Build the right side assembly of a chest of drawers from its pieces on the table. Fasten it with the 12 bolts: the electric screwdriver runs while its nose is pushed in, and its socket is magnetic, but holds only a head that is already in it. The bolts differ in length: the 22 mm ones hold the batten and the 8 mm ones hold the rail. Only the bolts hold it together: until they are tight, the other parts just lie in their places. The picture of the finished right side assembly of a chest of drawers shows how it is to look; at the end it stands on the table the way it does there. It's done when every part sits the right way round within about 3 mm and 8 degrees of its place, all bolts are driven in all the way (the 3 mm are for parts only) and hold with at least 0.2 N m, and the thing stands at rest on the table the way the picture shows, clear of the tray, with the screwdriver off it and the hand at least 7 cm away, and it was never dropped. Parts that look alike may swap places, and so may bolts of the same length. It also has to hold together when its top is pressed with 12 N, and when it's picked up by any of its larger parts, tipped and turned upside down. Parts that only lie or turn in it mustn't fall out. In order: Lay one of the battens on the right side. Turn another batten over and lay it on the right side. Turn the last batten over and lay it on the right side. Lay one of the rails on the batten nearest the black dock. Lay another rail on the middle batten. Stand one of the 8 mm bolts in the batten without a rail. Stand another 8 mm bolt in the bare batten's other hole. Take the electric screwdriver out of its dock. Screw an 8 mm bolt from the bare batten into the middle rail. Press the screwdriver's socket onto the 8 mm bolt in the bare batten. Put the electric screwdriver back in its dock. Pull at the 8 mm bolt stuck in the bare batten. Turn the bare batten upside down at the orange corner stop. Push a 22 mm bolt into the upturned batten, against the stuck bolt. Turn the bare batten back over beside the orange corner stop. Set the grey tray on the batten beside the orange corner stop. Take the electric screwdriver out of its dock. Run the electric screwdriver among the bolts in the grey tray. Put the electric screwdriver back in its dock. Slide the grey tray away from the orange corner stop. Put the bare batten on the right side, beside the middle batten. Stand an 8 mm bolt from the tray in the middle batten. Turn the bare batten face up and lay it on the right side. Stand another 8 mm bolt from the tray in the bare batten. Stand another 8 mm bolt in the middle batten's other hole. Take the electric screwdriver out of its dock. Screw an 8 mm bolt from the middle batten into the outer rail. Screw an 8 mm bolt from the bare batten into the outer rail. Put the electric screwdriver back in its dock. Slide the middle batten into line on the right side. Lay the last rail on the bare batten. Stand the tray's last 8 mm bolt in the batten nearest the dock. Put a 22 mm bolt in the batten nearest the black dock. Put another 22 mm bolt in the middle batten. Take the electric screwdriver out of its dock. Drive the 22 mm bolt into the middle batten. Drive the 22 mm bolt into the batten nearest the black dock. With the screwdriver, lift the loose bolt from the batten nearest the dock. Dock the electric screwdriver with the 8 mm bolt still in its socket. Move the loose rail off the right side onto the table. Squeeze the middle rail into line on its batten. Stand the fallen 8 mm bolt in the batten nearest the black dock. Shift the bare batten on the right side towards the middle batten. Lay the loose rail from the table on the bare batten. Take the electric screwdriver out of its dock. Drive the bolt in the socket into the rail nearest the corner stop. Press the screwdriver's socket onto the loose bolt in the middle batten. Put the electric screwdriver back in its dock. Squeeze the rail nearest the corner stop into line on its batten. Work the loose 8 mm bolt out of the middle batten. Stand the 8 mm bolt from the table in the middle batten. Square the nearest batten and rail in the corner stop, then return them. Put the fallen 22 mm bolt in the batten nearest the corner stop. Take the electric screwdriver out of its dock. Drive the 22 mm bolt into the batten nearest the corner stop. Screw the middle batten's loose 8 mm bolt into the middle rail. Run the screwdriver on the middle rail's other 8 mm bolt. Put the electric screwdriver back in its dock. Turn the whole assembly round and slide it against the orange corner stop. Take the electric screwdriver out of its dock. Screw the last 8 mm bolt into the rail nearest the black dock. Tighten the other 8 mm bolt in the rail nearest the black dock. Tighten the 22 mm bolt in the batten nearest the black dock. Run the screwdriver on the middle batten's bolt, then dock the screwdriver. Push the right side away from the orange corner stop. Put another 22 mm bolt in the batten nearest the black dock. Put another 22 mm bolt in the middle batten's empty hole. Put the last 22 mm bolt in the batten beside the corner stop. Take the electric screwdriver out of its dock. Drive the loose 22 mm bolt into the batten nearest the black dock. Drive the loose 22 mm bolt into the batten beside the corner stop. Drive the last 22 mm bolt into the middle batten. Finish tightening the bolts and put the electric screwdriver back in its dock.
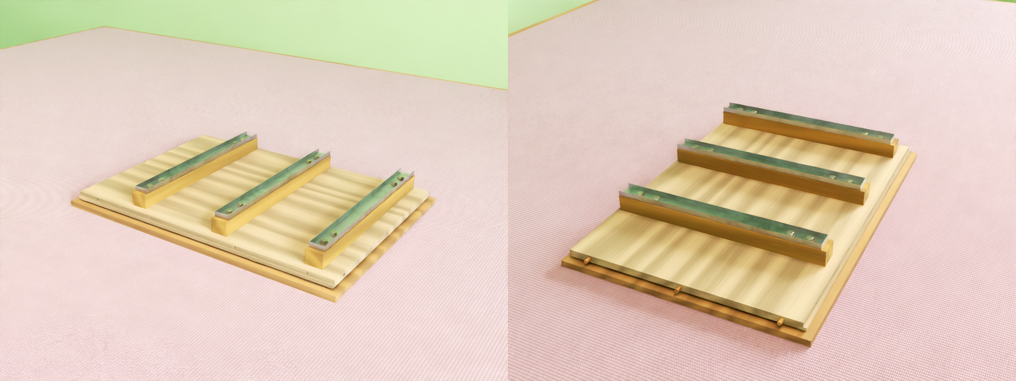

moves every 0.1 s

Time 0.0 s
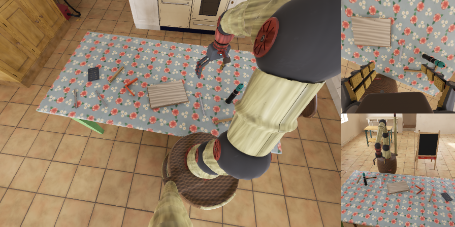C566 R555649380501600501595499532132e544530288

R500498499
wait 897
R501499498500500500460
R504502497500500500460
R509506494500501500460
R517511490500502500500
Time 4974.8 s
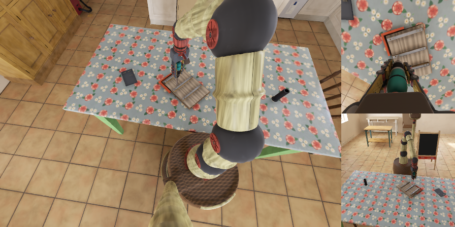C566 R511666394499600501589501546034e532539307

hold
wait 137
R501496499
R502493499
R506489498
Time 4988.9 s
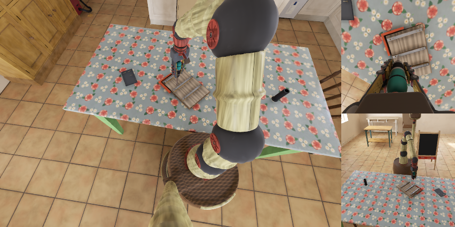C566 R512665394499600501589500546034e532539307

R514485498500499500500
R524483498
R535484496499498500500
R545488495
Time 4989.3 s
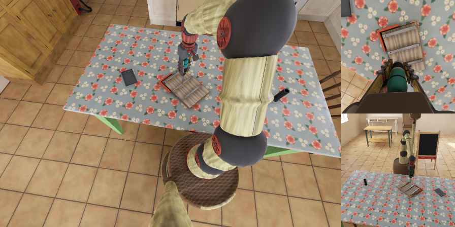C566 R523659393498600501588501548034e536537304

R551491493500498500500
R553493492500498500500
R554494493500498499500
R553493494500498499500
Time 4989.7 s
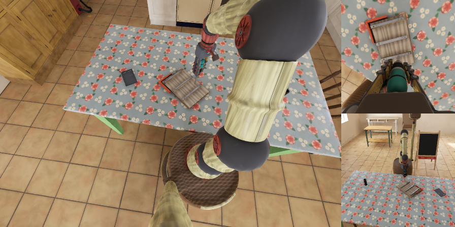C566 R546657391498600501586501551033e542535300

R552493495500498499500
R551493495500498499500
R552493495500498499500
R553493494500497499500
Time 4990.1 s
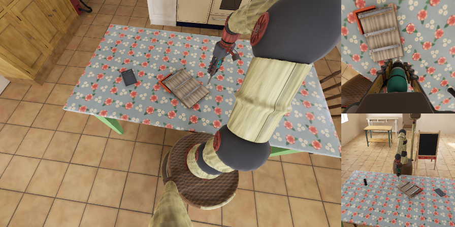C566 R568655389498600501584501554034e549535299

R552494493
R551495492500498499500
R551494492500498498500
R552493492500498498500
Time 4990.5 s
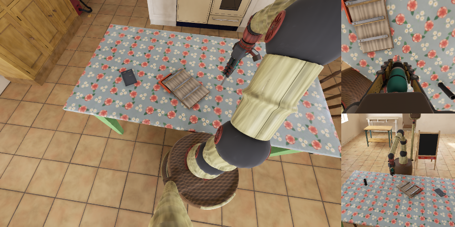C566 R590654386499600501583501556034e555536300

R554493492500497499500
R555493493
R554494494500498499500
R552494495500498499500
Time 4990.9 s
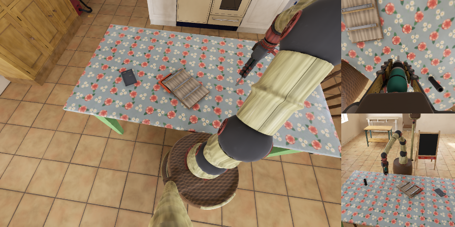C566 R613652384498600500581501559033e564538302

R552494495500498499500
R553493494500498499500
R553493493500497499500
R552494493
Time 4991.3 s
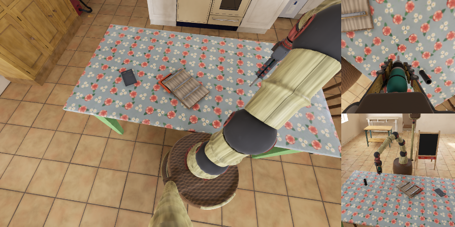C566 R633651382498600500579502562033e574542305

R552493494500498498500
R551493494500497499500
R551493494
R551493494501498499500
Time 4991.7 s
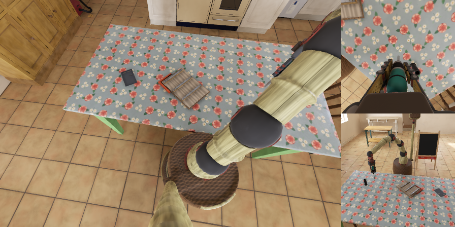C566 R655649380498600500577502564033e586548309

R550493494
R548494493500498499500
R544496493500498499500
R539498494
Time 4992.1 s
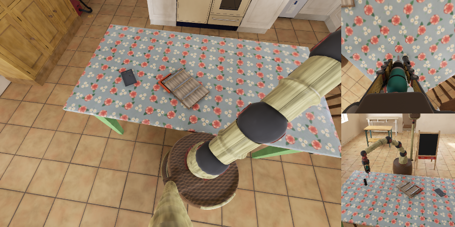C566 R677648377498600500575501567033e598556312

R534499495
R530500496
R525500496
R519500496
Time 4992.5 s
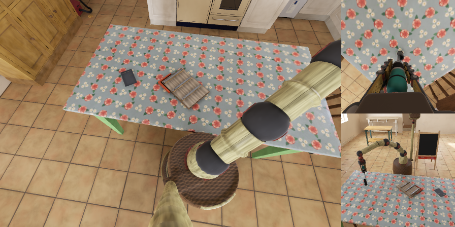C566 R690649376499600500575501567033e607564313

R513499497
R507498498
hold
hold
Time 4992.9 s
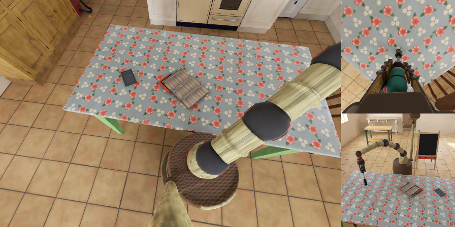C566 R693649376499600500575501567033e609566314

hold
R499497499
hold
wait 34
R499498498
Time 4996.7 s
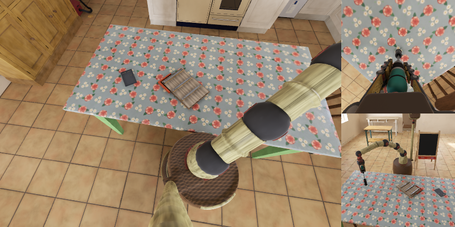C566 R693649376499600500575501567033e609566314

R499499498
R499502499
R499506499
R499512499
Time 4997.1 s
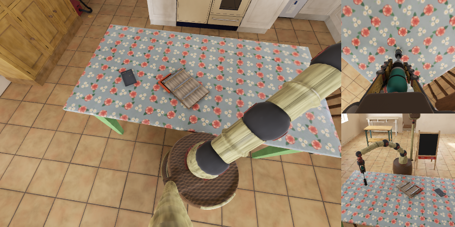C566 R693650376499600500575501567033e610567314

R499517499
R499521498
R500524498
R499524498
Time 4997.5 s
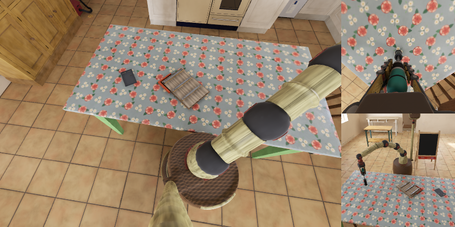C566 R693661376499600500575501567033e611569315

R499523498
R499520499
R499517499
R499514499
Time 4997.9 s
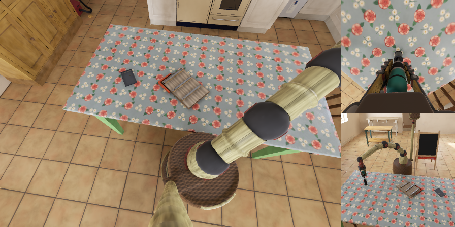C566 R693671376499600500575501567033e612573316

R498512498
R498510498
R498509499
R499507499
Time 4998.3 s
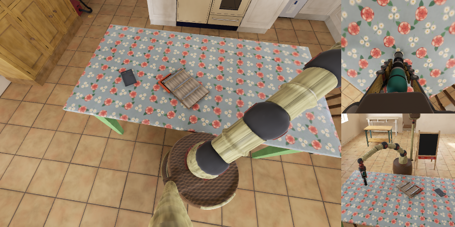C566 R693677376499600500575501567033e613574317

R499506499
R499503498
R499501498
R499500498
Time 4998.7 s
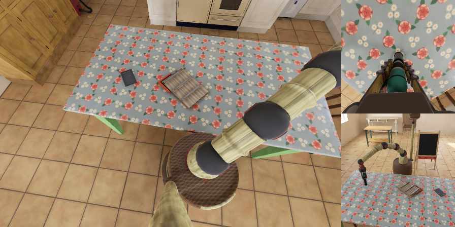C566 R693680376500600500575500567033e613575317

hold
R499500498
R499499498
hold
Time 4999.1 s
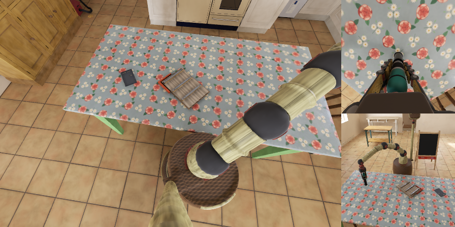C566 R693681376500600500575500567033e613576317

hold
hold
R499499498500500500518
hold
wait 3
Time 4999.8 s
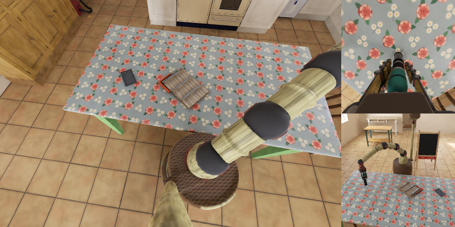C566 R693681376500600500575500567042e613576317

R499498499
hold
hold
hold
R499494499
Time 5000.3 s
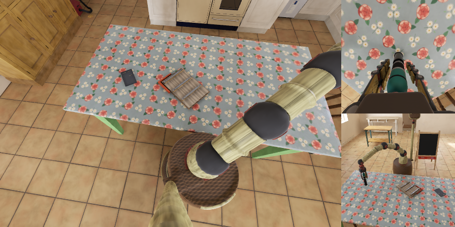C566 R693681376499600500575500567052e613576317

R499489499
R499480499
R499473498
R499464498
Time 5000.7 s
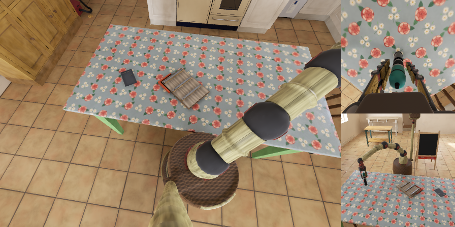C566 R693674376500600500575500567052e612573316

R499458499
R500454500
R499455499
R499461498
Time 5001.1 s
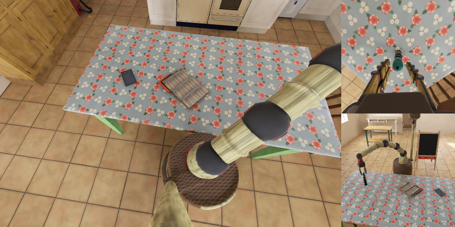C566 R693656376500600500575500567052e610568315

R498468497
R499477498
R499485498
R499493498
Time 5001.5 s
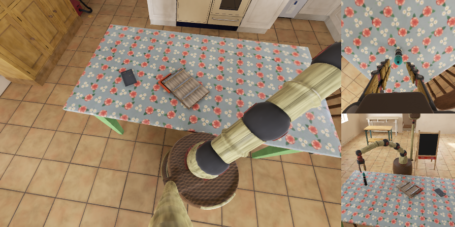C566 R693646376500600500575500567052e609565314

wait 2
R499498499
hold
R499498499500500500460
R495496499500499500460
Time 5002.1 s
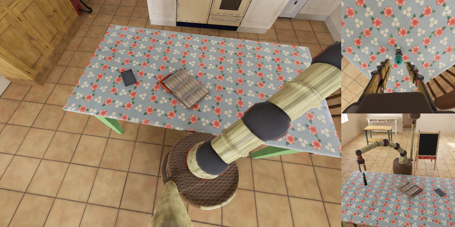C566 R692646376499600500575501567052e609565314

R489494499500497500460
R479489499500495500500
R470485499500493500500
R460481499500491500460
